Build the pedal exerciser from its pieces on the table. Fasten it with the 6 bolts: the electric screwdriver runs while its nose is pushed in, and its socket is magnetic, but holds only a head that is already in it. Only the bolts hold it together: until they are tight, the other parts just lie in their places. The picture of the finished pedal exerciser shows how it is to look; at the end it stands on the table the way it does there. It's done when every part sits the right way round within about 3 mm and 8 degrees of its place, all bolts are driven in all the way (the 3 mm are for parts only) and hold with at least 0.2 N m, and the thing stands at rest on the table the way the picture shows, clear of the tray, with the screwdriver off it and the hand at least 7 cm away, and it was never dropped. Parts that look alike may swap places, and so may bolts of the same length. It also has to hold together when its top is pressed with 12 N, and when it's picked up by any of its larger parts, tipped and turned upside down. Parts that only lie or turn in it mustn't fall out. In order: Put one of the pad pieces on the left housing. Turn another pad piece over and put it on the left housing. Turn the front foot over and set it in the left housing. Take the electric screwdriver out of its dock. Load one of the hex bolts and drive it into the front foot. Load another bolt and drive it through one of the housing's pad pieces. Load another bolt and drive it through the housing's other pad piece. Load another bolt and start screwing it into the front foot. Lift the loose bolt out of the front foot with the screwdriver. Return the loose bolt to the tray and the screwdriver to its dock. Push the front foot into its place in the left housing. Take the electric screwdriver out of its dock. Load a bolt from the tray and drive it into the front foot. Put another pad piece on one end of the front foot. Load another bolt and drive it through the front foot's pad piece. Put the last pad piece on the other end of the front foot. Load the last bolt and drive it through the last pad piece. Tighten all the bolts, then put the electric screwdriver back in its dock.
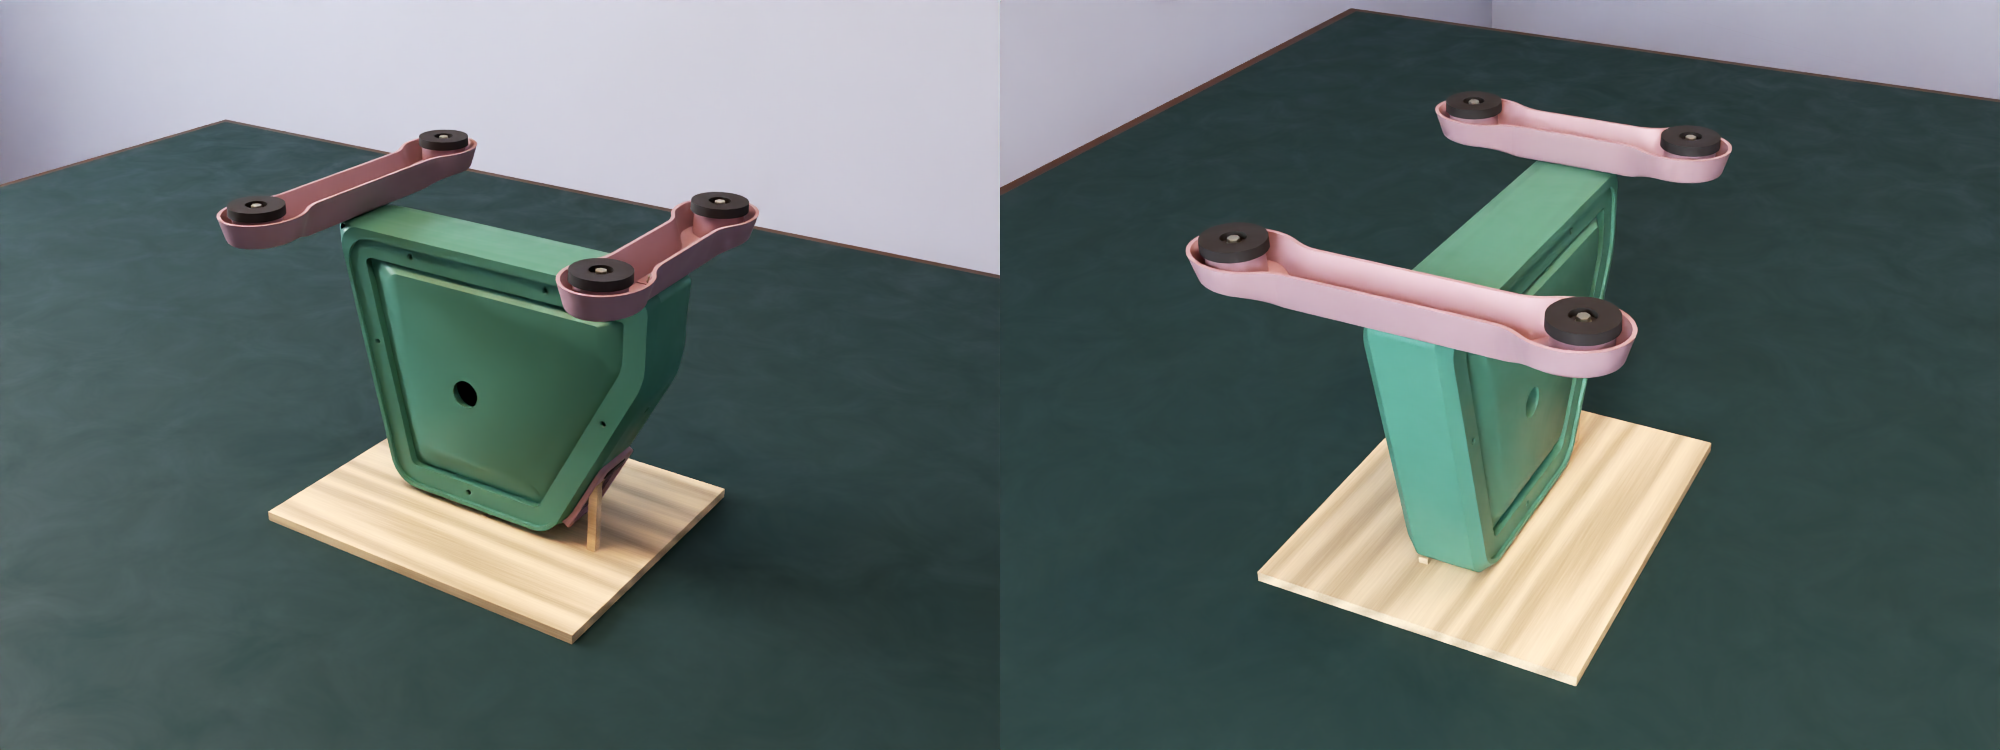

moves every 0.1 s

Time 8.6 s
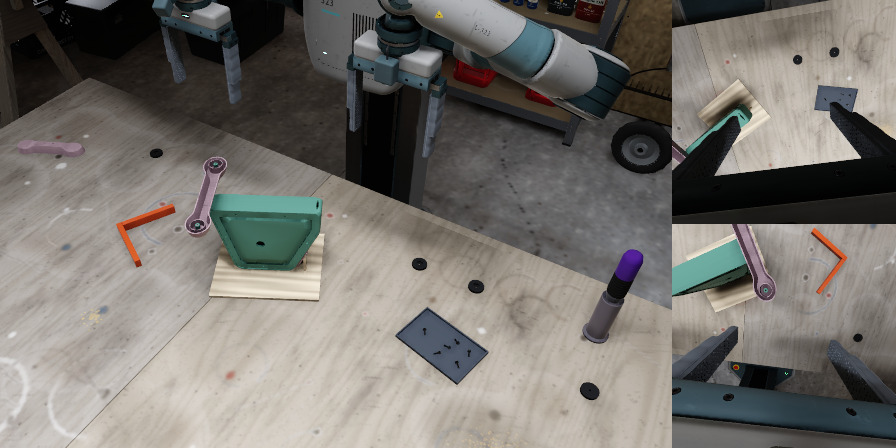C544 R439661513500600500415500552128e383607575 L525655465500600501585500448128e601625466

R500499501 L500499502
hold
hold
hold
hold
hold
hold
hold
hold
hold
hold
hold
hold
hold
hold
hold
hold
hold
hold
hold
hold
hold
hold
L500499501
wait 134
R499500503500500500460
R497503505500500500460
R493507508500500500460
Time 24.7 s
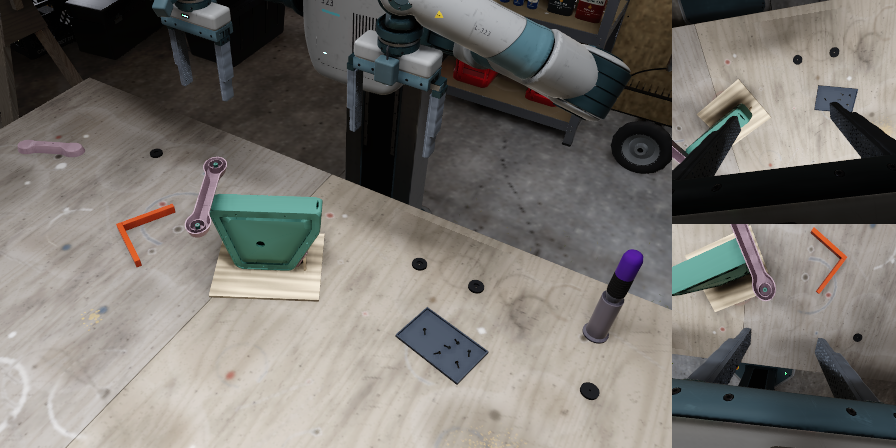C544 R439661513500600500415500552086e383607575 L525655465500600501585500448128e601625466

R487515513500500500460
R480523519500500500467
R472532527
R466539533
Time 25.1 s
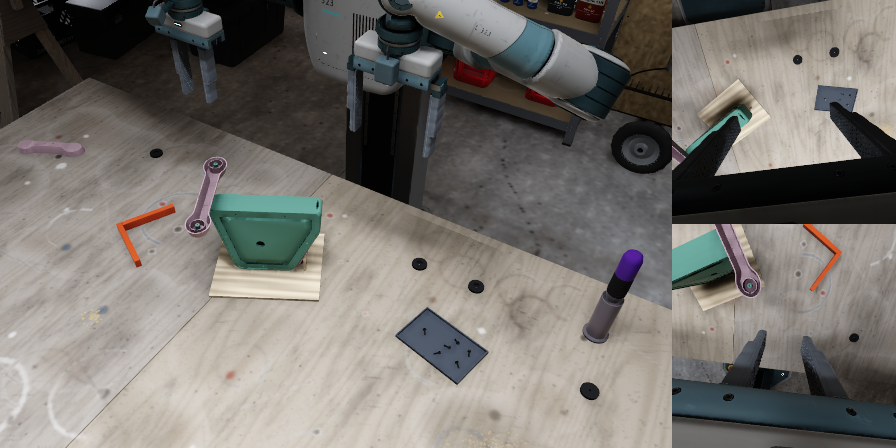C544 R432669519500600500415500552050e377612580 L525655465500600501585500448128e601625466

R463543537e469531542
R462546539
R463547538
R463548538500500500500
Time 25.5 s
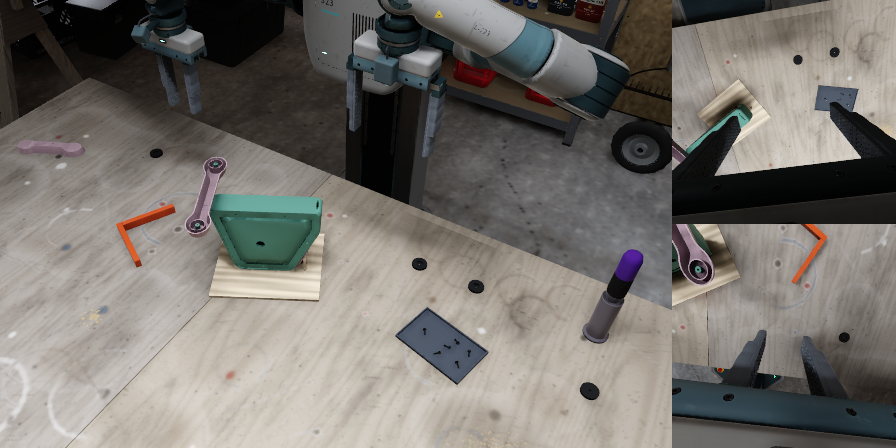C544 R422681529500600500415500552050e368622594 L525655465500600501585500448128e601625466

R462549539e478535551
R461549541 L500499501
R461550542
R461549541
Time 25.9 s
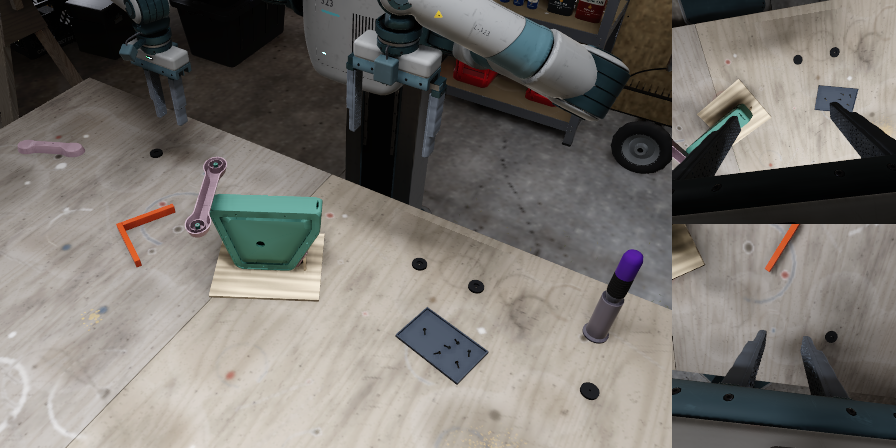C544 R408699542500600500415500552050e361633610 L525655465500600501585500448128e601626466

R462550540
R462550537e494529553
R461551536
R461550534
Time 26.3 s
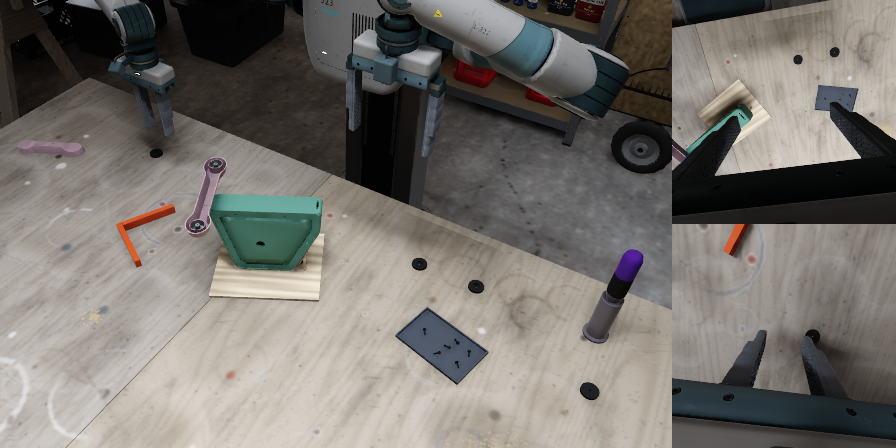C544 R398713552500600500415500552050e358643628 L525654465500600501585500448128e601625465

R464548532
R470543528
R477537523
R484529518
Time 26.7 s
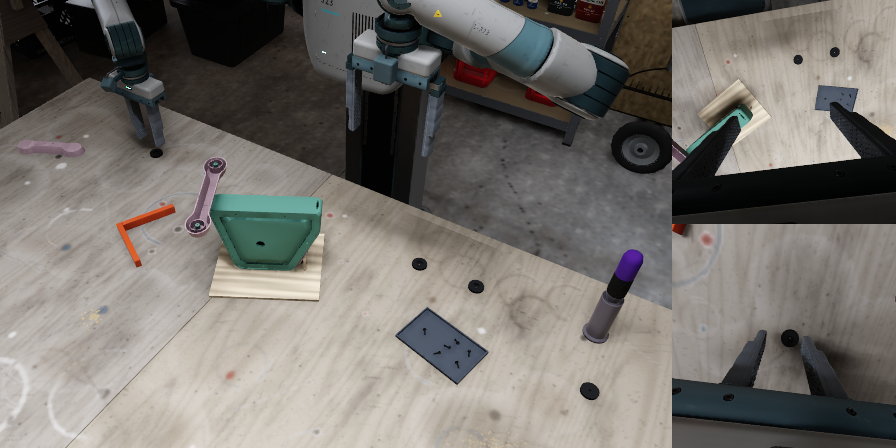C544 R386729562500600500415500552050e359650641 L525655465500600500585500448128e601625465

R490521511
R495513507
R498507503
hold
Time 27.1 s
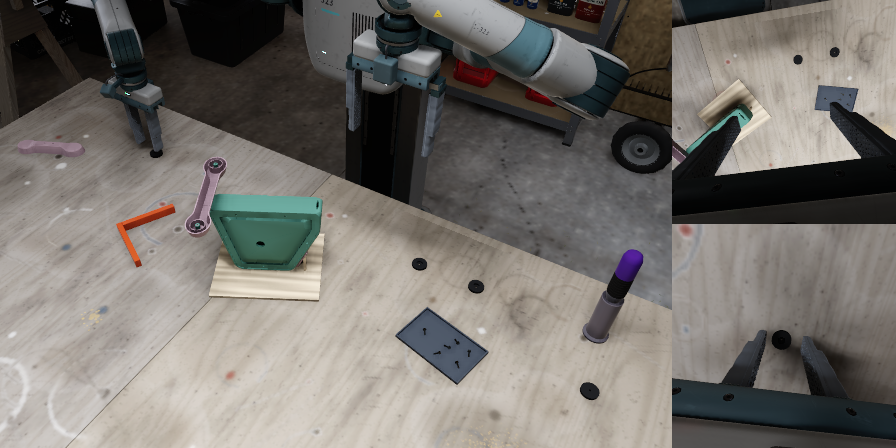C544 R384733564500600500415500552050e360652644 L525655465500600500585500448128e601625465

R501500501
hold
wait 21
R502500501
R503502503
